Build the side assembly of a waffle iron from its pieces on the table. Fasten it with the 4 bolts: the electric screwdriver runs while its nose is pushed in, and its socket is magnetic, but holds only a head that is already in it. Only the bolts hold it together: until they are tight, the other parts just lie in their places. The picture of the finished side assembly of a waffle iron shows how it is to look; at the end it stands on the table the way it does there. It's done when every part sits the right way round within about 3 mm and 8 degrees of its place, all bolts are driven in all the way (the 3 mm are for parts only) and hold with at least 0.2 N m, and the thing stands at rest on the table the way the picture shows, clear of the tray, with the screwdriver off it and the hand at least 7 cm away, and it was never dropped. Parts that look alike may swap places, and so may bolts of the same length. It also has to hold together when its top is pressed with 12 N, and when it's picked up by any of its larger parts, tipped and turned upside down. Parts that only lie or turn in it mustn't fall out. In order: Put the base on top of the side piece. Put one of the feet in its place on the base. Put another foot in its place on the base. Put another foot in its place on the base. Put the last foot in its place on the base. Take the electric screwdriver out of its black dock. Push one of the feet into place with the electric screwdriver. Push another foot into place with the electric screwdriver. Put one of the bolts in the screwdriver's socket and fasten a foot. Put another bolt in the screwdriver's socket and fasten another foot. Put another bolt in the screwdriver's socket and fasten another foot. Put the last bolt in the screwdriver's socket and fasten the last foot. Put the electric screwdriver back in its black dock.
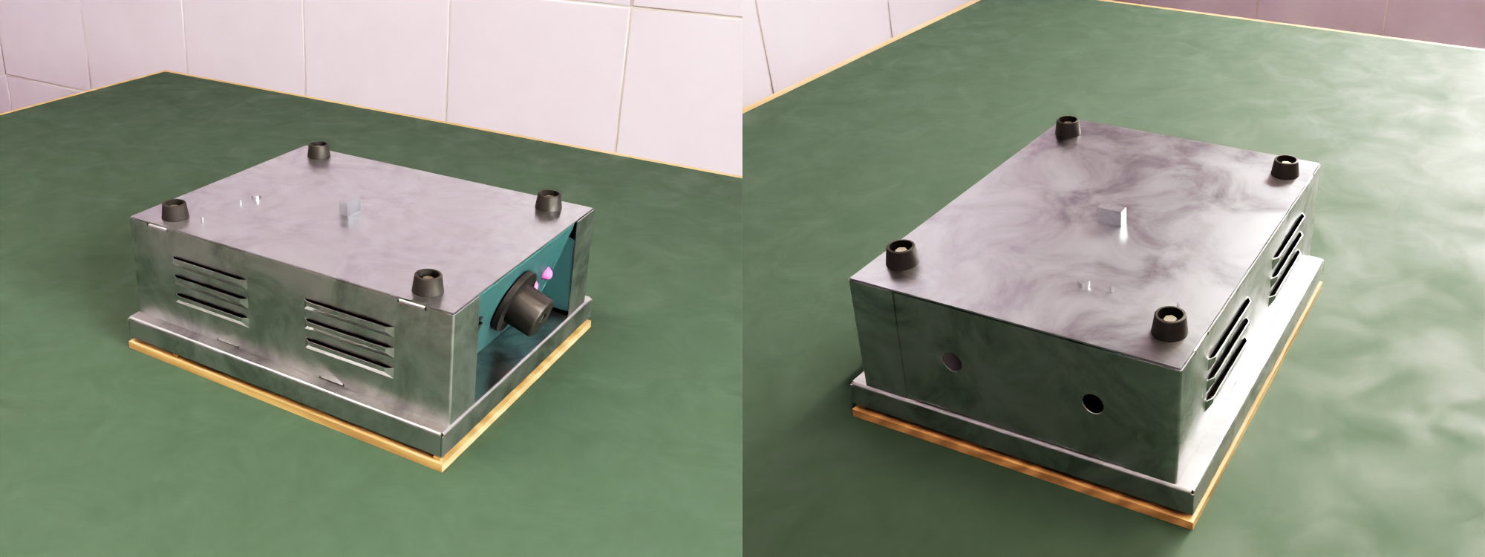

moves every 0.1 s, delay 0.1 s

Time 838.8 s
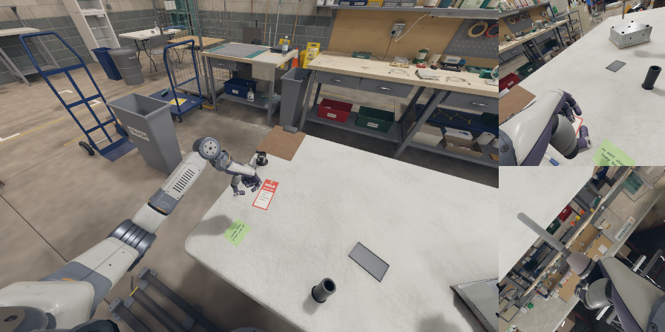C544 R675582295596505528472510595000t516541623i517549625m506541575r490540573l478538571e613587183 L497630352514593466407500462012t517472606i517434608m506456574r490460566l478461560e419614301

B527573501
B527572501
B527572500
B527570500
B526568500
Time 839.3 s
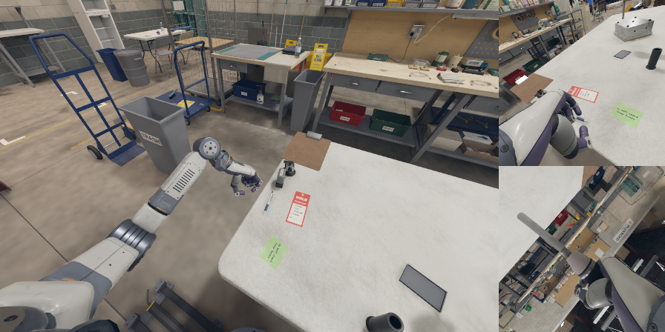C544 R675582295596505528472510595000t516541623i517549625m506541575r490540573l478538571e614587183 L497630352514593466407500462012t517472606i517434608m506456574r490460566l478461560e420614301

B525566500
B524563500
B522560500
B521556500
B520553500
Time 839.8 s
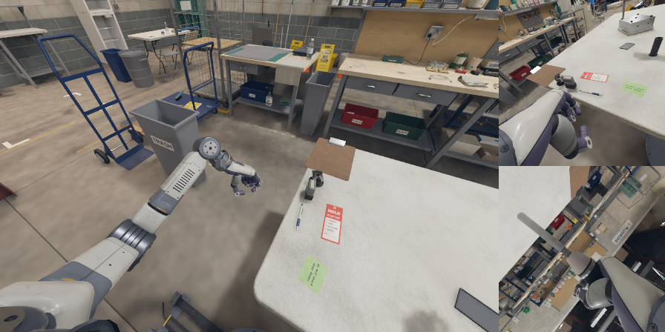C544 R675582295596505528472511595000t516541623i517549625m506541575r490540573l478538571e615587182 L497630352514593466407500462012t517472606i517434608m506456574r490460566l478461560e421614300

B519550501
B517545501
B515541500
B513536500
B512531500
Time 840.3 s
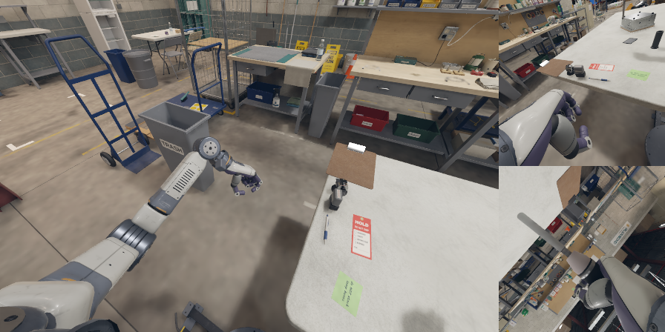C544 R675582295596505528472511595000t516541623i517549625m506541575r490540573l478538571e616587181 L497630352514593466407500462012t517472606i517434608m506456574r490460566l478461560e422614300

B510525500
B508520500
B505515500
B503509500
hold
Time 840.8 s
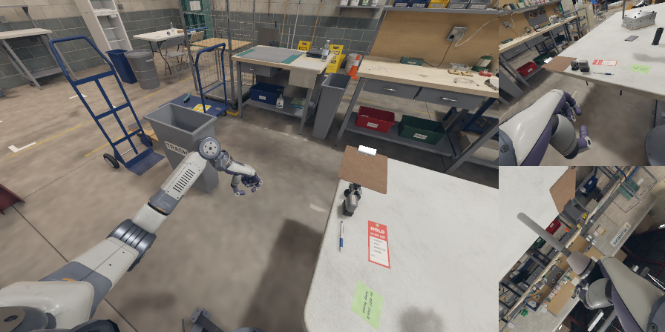C544 R675582295596505528472511595000t516541623i517549625m506541575r490540573l478538571e617587180 L497630352514593466407500462012t517472606i517434608m506456574r490460566l478461560e423614299

hold
Rt507532483
hold
hold
hold
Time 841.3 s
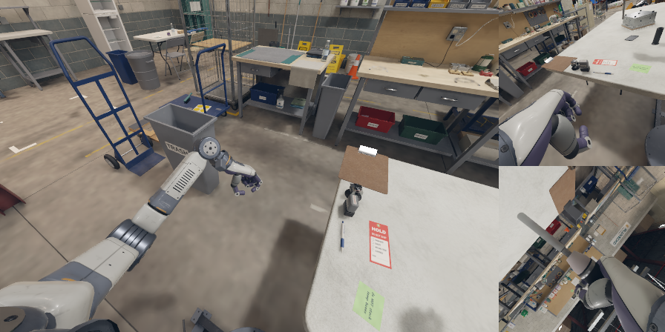C544 R675582295596505528472510595000t516541623i517549625m506541575r490540573l478538571e617587181 L497630352514593466407500462012t517472606i517434608m506456574r490460566l478461560e423614299

hold
hold
hold
hold
hold
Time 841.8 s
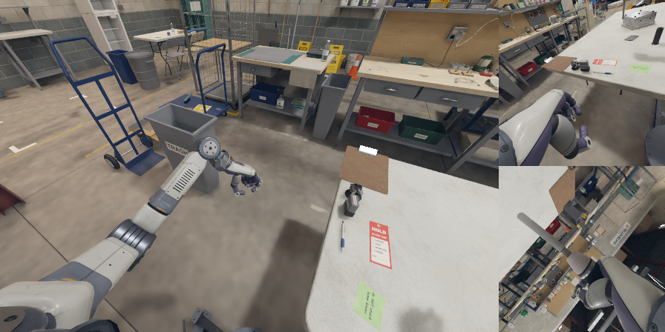C544 R675582295596505528472510595000t516541623i517549625m506541575r490540573l478538571e617587181 L497630352514593466407500462012t517472606i517434608m506456574r490460566l478461560e423614299

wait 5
R500499499
R504496492500505501500
R508494482500510501500
R512494470500517501500
R515499460499522501500
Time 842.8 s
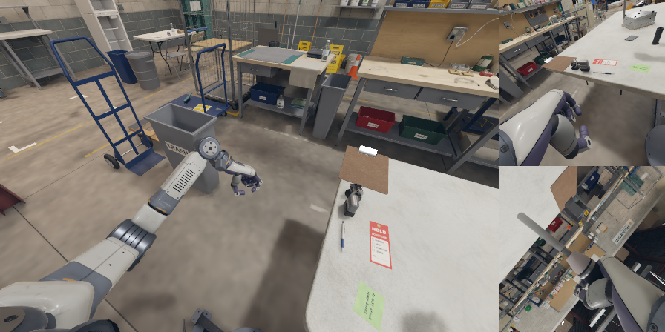C544 R677581290598506520480510597000t516541623i517549625m506541575r490540573l478538571e615590180 L497630352514593466407500462012t517472606i517434608m506456574r490460566l478461560e423614299

R514503453500525501500
R511506451500525501500
R507507450500525500500
R504508449499525500500
R501511450500524501500
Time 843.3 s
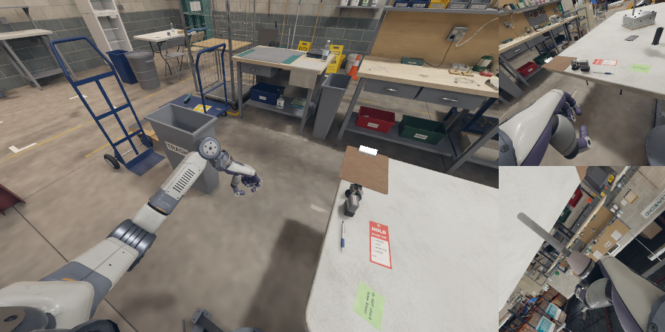C544 R683583266598506480520511597000t516541623i517549625m506541575r490540573l478538571e606600179 L497630352514593466407500462012t517472606i517434608m506456574r490460566l478461560e423614299

R498512450500524501500e480516497
R495514450500524501500
R492514452500523501500
R489516453500522501500
R486517454500522500500e477515498
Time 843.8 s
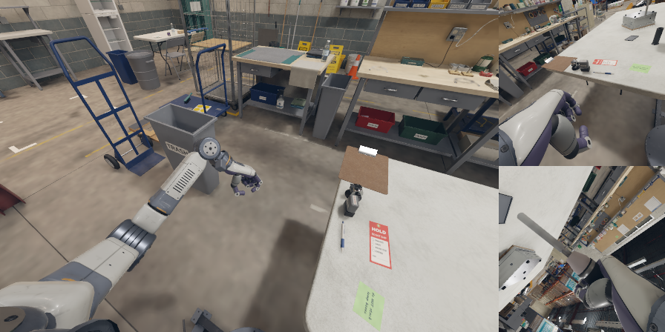C544 R681590241583506444555511583000t516541623i517549625m506541575r490540573l478538571e595609178 L497631352514593466407500462012t517472606i517434608m506456574r490460566l478461560e423614299

R484520455500522500500
R482521457500521501500
R482522462500519501500
R483522468500517501500e480510500
R487520477500513501500
